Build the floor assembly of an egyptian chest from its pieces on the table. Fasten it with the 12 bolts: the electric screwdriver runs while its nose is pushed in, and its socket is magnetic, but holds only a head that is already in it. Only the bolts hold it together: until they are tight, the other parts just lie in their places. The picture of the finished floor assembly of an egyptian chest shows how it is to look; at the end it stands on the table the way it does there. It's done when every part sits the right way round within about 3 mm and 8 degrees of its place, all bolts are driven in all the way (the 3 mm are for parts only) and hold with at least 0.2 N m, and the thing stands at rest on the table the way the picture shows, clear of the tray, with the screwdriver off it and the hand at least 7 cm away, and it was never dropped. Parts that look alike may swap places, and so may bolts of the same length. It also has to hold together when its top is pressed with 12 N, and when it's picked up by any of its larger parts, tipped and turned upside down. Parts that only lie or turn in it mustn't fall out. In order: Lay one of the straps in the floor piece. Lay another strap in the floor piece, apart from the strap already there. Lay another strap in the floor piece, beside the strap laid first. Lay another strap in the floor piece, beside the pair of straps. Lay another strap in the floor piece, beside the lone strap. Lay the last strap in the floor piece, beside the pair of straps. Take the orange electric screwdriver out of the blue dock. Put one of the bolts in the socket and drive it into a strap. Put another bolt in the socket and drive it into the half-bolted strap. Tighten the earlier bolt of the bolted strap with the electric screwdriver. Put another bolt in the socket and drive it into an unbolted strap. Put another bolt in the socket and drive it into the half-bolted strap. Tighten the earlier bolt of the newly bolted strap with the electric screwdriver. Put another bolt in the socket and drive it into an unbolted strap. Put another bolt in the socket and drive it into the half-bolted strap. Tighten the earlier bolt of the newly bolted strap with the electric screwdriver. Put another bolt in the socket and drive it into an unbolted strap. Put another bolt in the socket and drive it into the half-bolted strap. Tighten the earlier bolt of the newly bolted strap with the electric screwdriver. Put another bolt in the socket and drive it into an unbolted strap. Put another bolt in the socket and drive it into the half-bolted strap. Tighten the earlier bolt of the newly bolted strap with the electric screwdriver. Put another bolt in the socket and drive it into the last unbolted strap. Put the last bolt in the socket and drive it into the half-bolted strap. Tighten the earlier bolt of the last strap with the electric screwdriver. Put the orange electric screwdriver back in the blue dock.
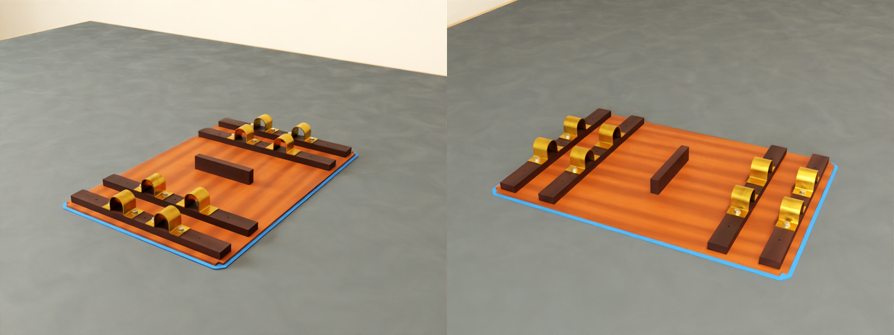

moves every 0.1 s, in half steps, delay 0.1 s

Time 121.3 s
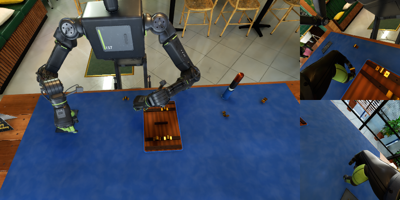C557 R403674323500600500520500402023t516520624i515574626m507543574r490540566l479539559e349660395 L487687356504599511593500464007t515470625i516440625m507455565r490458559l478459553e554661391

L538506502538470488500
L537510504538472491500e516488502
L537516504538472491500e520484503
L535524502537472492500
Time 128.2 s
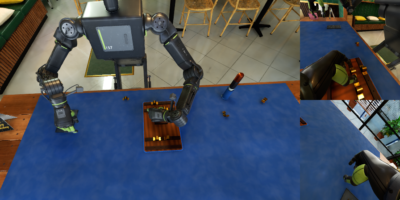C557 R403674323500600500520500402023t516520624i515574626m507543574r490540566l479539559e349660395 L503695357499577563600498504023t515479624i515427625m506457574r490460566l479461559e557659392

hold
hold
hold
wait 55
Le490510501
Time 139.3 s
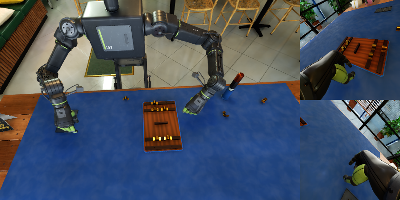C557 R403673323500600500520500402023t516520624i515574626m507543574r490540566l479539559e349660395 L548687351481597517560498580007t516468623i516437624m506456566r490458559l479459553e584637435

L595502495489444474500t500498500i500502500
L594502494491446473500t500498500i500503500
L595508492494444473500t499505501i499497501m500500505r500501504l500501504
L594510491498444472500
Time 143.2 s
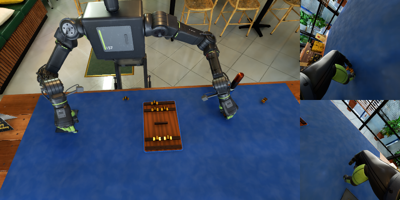C557 R403673323500600500520500402023t516520624i515574626m507543574r490540566l479539559e349661394 L605701348524597510461500592011t515472624i515435625m506457574r490460566l479461560e581643441

L511490506
L511490506
L510492507
L511490506
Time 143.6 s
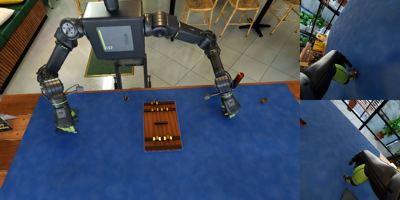C557 R403673323500600500520500402023t516520624i515574626m507543574r490540566l479539559e349661394 L608699349524597510461500592011t515472624i515435625m506457574r490460566l479461560e581642442

L510488507t500505500i500494500
L507484504t500507500i500493500
L503480503
L503480503
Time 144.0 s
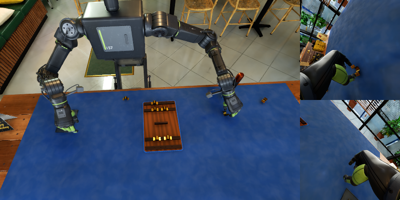C557 R403673323500600500520500402023t516520624i515574626m507543574r490540566l479539559e349661394 L610697350524597510461500592019t515477624i515430625m506456574r490460566l479461560e582641443

L504486502
L504492502
hold
L501496501
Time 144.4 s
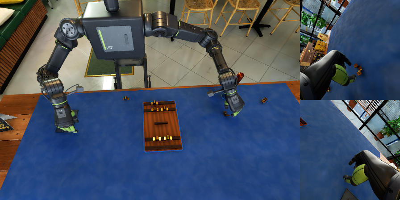C557 R403673323500600500520500402023t516520624i515574626m507543574r490540566l479539559e349661394 L611695350524597510461500592021t515478624i515428625m506456574r490460566l479461560e582640443

L499496501
hold
hold
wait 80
L497496500502500496500
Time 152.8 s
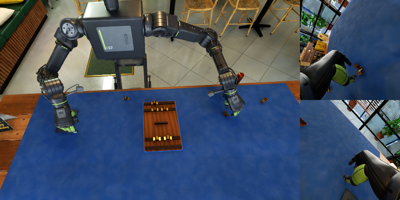C557 R403673323500600500520500402023t516520624i515574626m507543574r490540566l479539559e349661394 L611695351524597510461500592021t515478624i515428625m506456574r490460566l479461560e582640443

L496494498504498490500
L490494496509494480500
L487494493513490471500
L486496491517488462500
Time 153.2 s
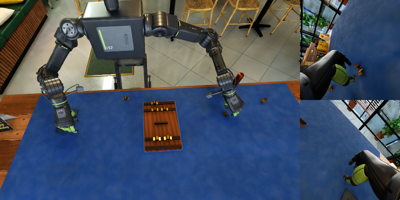C557 R403673323500600500520500402023t516520624i515574626m507543574r490540566l479539559e349661394 L610695350531594515459499591021t515478624i515428625m506456574r490460566l479461560e583639441

L486502491521488455500
L486506491522488457500
L488508490522488462500
L489508494518490472500
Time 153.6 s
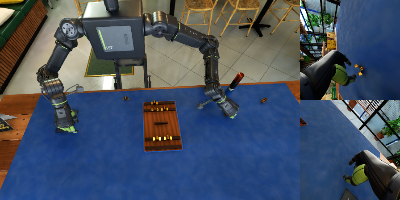C557 R403673323500600500520500402023t516520624i515574626m507543574r490540566l479539559e349661394 L609695349555577531451500587021t515478624i515428625m506456574r490460566l479461560e581644430

L492506497510494482500
L494504500506498489500
hold
hold
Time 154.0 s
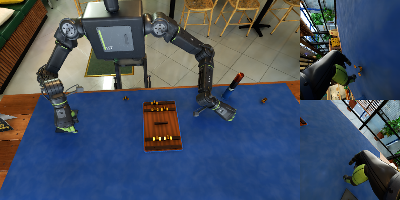C557 R403673323500600500520500402023t516520624i515574626m507543574r490540566l479539559e349661394 L608696348564565541446500584021t515478624i515428625m506456574r490460566l479461560e577651423

hold
hold
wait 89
Le503490497
Le509478495
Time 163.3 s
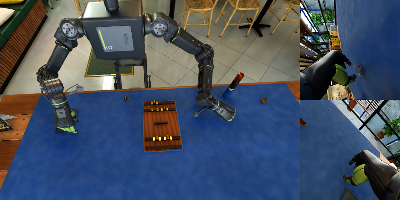C557 R403673323500600500520500402023t516520624i515574626m507543574r490540566l479539559e349661394 L608696348565564541447500585021t515478624i515428625m506456574r490460566l479461560e577651423

Le514472492
hold
hold
hold
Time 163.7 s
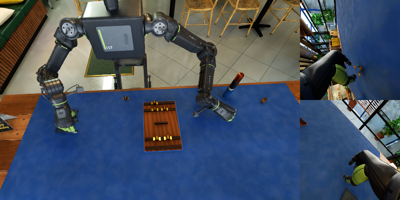C557 R403674323500600500520500402023t516520624i515574626m507543574r490540566l479539559e349660395 L608696348565564541447500585021t515478624i515428625m506456574r490460566l479461560e579647422

hold
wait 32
L499492501
L499486501
L493478504500506500500
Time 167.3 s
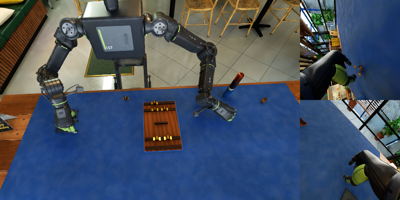C557 R403673323500600500520500402023t516520624i515574626m507543574r490540566l479539559e349660395 L608695348565564541447500585021t515478624i515428625m506456574r490460566l479461560e579647422

L484470507499514501500
L471462511498526504500
L460458516498538507500
L451460519498546507500
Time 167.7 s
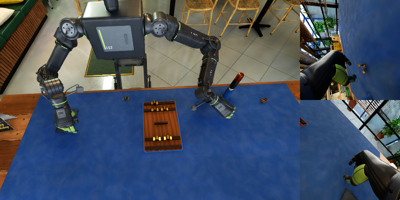C557 R403673323500600500520500402023t516520624i515574626m507543574r490540566l479539559e349660395 L603688349569566528463499593021t515478624i515428625m506456574r490460566l479461560e584635429

L447462517498552507500
L440466515498554510500e517306489
Re501498499 L436468517500558511500e493310479
L437468521501562513500
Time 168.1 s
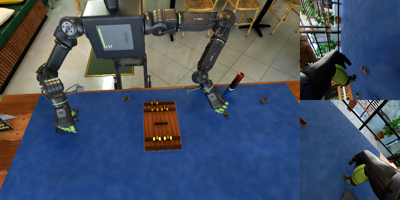C557 R403673323500600500520500402023t516520624i515574626m507543574r490540566l479539559e349659395 L590680351571570497504500600021t515478624i515428625m506456574r490460566l479461560e588598428

L438478528504562513500
L439474525505562511500
L439484525505564511500
L440486521507564510500
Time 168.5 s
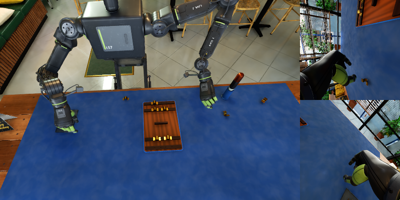C557 R403673323500600500520500402023t516520624i515574626m507543574r490540566l479539559e349660395 L578677355559576473543499590021t515478624i515428625m506456574r490460566l479461560e584581431

L442488520508564509500
L443490518508564509500
L446490518507562507500
L446490516507560507500
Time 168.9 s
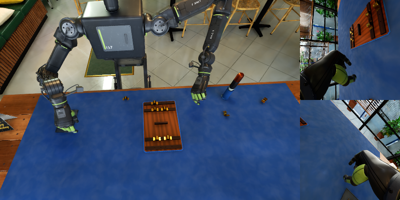C557 R403673323500600500520500402023t516520624i515574626m507543574r490540566l479539559e349660395 L564675358536581454580499560021t515478624i515428625m506456574r490460566l479461560e582580443

L444492514508560506500e509550524
L442492511510564504500
L440494510510564502500
L440496510511564500500
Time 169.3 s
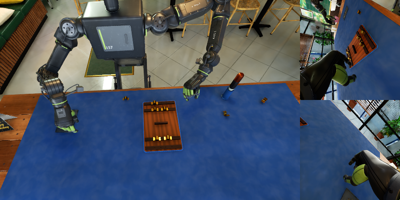C557 R403673323500600500520500402023t516520624i515574626m507543574r490540566l479539559e349660394 L550674361507585448599499512021t515478624i515428625m506456574r490460566l479461560e585592448

L439498511511564500500
L439498511510564499500
L440498513511564497500
L440498513510562496500
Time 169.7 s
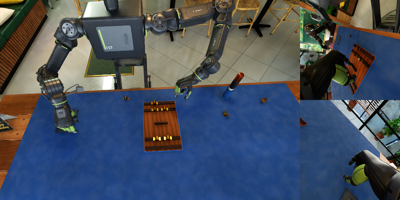C557 R403673323500600500520500402023t516520624i515574626m507543574r490540566l479539559e349660394 L536674364485589458594499465021t515478624i515428625m506456574r490460566l479461560e588602438

L439498511510562496500
L437498513509564495500
L436502511509564492500e487582411
L436504511507562490500
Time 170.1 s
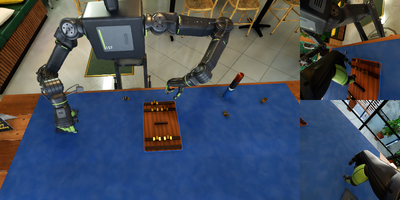C557 R403673323500600500520500402023t516520624i515574626m507543574r490540566l479539559e349660394 L522674367472592474567499426021t515478624i515428625m506456574r490460566l479461560e588619421

L436502511506564489500
L435504513506564489500e454558397
L435504513504564490500
L436506514503562492500
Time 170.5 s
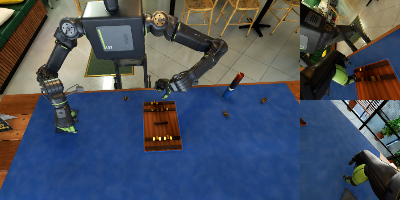C557 R403673323500600500520500402023t516520624i515574626m507543574r490540566l479539559e349660395 L510675370471595489530499405021t515478624i515428625m506456574r490460566l479461560e581629405

L436508514502562490500
L435508515499562490500e426510402
L433510514497564489500e422480400
L435510515497564489500e415464404
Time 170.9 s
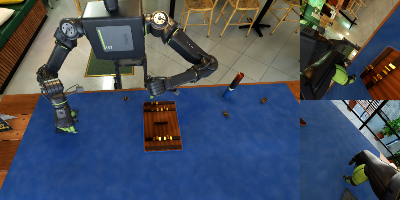C557 R403674323500600500520500402023t516520624i515574626m507543574r490540566l479539559e349660395 L495678373477597504477499403021t515478624i515428625m506456574r490460566l479461560e562635378

L433512514496562490500e403458410
L433514514496562490500e393454417
L433516517495562491500e383448426
L434518518493562493500e376444439
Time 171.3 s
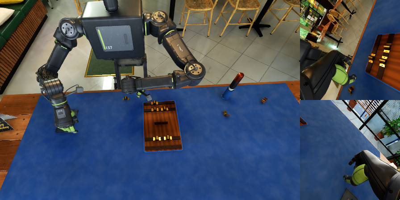C557 R403674323500600500520500402023t516520624i515574626m507543574r490540566l479539559e349660395 L482681376487599509440500420021t515478624i515428625m506456574r490460566l479461560e545627364

L436524517492564494500e372458456
L437528515493562496500
L436532517492562497500
L436534517490562498500e394542504
